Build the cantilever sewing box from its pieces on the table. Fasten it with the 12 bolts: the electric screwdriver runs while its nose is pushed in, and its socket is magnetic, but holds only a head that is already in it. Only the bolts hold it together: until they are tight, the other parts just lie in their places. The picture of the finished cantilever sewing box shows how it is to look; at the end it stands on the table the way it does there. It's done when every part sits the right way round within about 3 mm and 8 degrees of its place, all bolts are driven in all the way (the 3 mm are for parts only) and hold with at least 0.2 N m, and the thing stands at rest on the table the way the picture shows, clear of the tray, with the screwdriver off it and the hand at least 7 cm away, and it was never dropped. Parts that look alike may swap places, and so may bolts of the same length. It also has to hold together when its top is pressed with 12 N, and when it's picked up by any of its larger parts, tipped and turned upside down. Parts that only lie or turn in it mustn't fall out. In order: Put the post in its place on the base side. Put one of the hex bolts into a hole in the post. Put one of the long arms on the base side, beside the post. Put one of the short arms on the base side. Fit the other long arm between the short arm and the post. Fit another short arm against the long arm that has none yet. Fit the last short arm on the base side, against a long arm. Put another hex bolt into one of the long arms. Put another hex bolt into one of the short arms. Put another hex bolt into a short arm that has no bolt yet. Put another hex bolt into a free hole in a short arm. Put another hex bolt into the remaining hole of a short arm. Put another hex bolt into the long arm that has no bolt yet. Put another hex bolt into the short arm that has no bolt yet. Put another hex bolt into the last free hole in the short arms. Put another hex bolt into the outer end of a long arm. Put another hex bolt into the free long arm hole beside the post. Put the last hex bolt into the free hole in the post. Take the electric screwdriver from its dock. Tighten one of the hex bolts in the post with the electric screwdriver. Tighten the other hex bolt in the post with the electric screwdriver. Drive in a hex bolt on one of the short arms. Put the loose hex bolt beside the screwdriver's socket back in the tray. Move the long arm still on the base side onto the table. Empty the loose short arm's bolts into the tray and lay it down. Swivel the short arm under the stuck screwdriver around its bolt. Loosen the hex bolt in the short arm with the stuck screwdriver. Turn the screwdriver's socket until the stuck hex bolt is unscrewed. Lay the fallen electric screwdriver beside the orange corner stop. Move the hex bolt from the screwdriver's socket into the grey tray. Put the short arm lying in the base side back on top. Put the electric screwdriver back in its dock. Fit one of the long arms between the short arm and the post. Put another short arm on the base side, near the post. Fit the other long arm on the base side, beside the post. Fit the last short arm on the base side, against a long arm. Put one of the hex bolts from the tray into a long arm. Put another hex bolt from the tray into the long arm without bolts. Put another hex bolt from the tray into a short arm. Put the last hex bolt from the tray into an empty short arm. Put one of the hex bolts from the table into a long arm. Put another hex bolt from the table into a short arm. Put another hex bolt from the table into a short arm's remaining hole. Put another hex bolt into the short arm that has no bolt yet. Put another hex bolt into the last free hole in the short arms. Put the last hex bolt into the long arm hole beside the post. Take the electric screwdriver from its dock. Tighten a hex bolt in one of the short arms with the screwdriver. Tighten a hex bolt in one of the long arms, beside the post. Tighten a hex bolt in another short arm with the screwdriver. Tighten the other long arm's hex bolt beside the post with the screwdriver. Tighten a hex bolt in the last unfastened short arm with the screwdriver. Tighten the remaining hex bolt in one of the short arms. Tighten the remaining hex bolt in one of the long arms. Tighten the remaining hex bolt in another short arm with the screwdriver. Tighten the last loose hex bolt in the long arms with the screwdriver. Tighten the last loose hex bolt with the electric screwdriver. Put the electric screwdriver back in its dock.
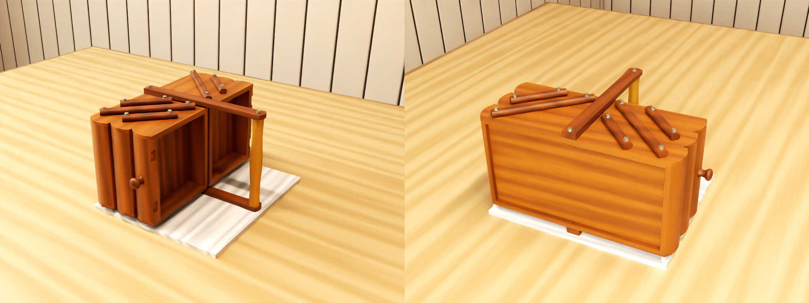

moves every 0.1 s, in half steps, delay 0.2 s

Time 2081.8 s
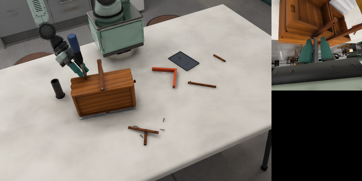C544 R429685471559573465552500586022e380582544

hold
hold
hold
hold
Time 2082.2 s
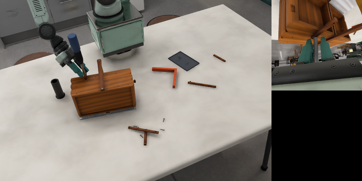C544 R429685471559573465552500586022e380582544

hold
hold
hold
hold
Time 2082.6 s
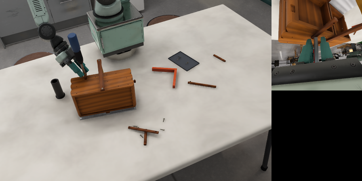C544 R429685471559573465552500586022e380582544

hold
hold
hold
hold
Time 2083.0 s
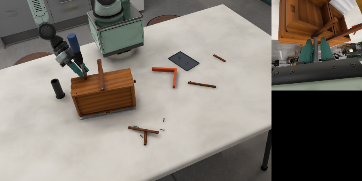C544 R429685471559573465552500586022e380582544

hold
hold
hold
hold
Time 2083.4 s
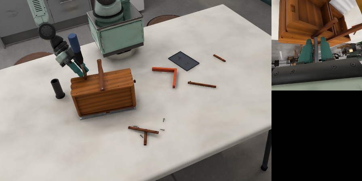C544 R429685471559573465552500586022e380582544

hold
hold
hold
hold
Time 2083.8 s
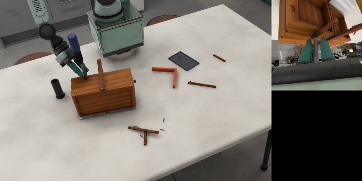C544 R429685471559573465552500586022e380582544

hold
R499500499504500502500
R494500500513500499500
R493500501513500499478
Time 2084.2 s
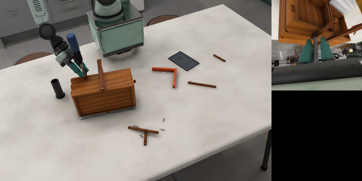C544 R428685471558573466552499586022e381581543

hold
R499500499
hold
hold
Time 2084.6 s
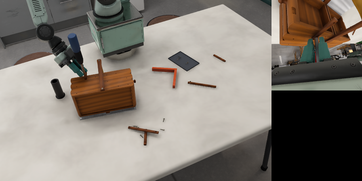C544 R427685471559575470552494585010e383579541

hold
R501498499500492500500
R501498499499478499500
R500498497499468499500
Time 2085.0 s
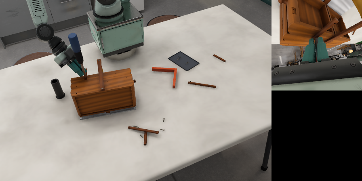C544 R427685471560575472549493587010e384579540

R501498499501464499500
R503498497500464500500
R503500497499466499500
R503500497499466499500
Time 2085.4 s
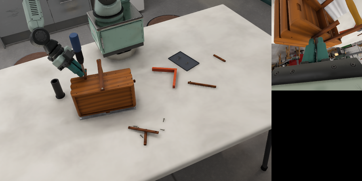C544 R427685471565575488526493596010e385582534

R504500499499464499500
R504500499500464500500
R504498499501464499500
R506500500500464497500
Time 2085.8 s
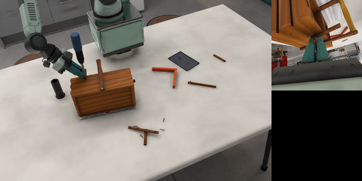C544 R427685470565575505500493600010e386586527

R506500500499464499500
R506500500499464499500
R506500500501462499500
R504500502503462500500
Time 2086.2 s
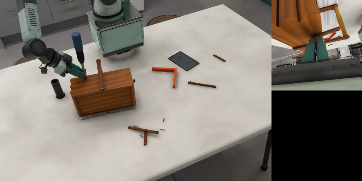C544 R427685470563575521474495597010e387590521

R506500500499464499500
R504500502500464497500
R506500500501464499500
R506500500500466497500
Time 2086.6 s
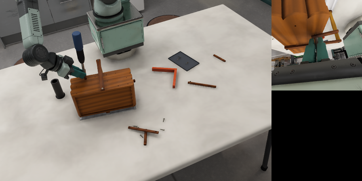C544 R427685470554575538448493585010e391593513

R506500500499464499500
R506500500499464499500
R506500500500466497500
R504500502500464497500
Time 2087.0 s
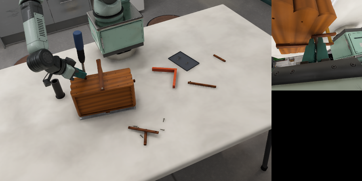C544 R427685470541575551428493569010e395596507

R504500502500466497500
R504500502501464499500
R504500502501464499500
R504500502499464499500
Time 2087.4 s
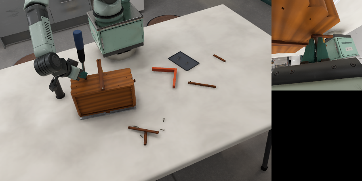C544 R428685470527575561412493547010e400598502

R504500502499464499500
R503500503501470499500
hold
R501500501500498497515
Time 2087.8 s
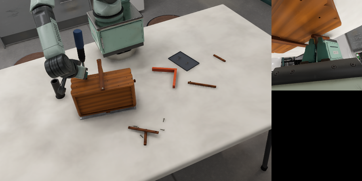C544 R428685470510575565403493523010e405598499

R501500501500502497512
hold
R501500501500500500500
hold
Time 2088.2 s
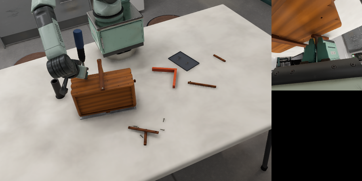C544 R428685470511575565403494523010e404599499

hold
hold
hold
R499502499500508494500
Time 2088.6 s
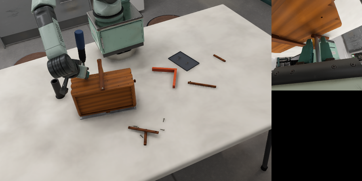C544 R428685470510575565403494523022e405598499

R499502496502520487500
R497500497502530487500
R500498500500532494500
R500500500500534497500
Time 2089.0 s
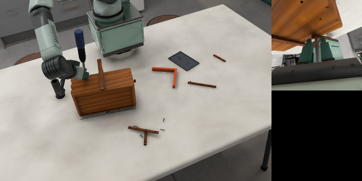C544 R428685470524573564406500535022e400600501

R500500500500534500500
R499500501500532500500
R499500501500532500500
R497500500500534500500
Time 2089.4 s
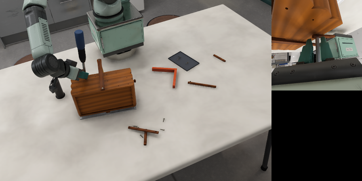C544 R428685470540573556418500558022e395599505

R499500501500532500500
R499500501500532500500
R500500500500532500500
R500500500500534500500
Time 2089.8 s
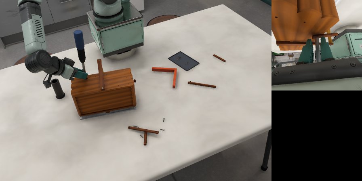C544 R428685470552573544435500576022e391597511

R499500501500534500500
R499500501500532500500
R499500501499532499500
R499500501499532499500
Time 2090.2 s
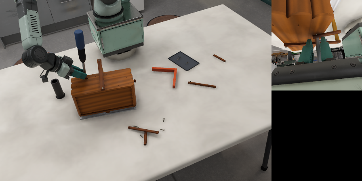C544 R427685470561573530456500590022e387593517

R500498500500532500500
R500498500500534500500
R499500501500534500500
R499500501500532500500
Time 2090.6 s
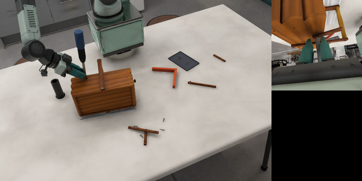C544 R427685470567573516477500597022e385591522

R500500500500532500500
R501500501500534500500
R500500503500532500500
R499498501500532500500
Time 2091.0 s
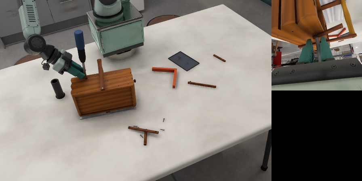C544 R427685470568573496505500600022e383586531

R500498500500532500500
R501500501500532500500
R501500501500532500500
R500500500500534500500
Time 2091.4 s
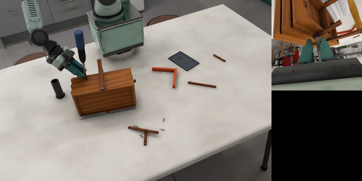C544 R427685471565573480530500596022e382583538

R500500500500534500500
R499500501500524500500
hold
R500500500499502501500
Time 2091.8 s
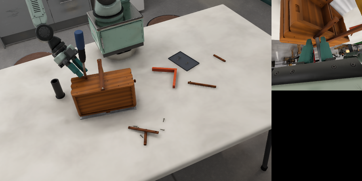C544 R427685471559573466551500586022e381581543

hold
R501500501500500500500
Re506494495
R500500500
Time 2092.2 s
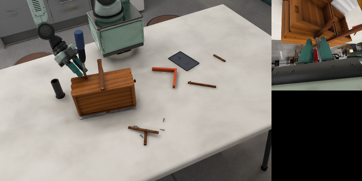C544 R427685471558573465552500586022e380581544

hold
hold
hold
hold
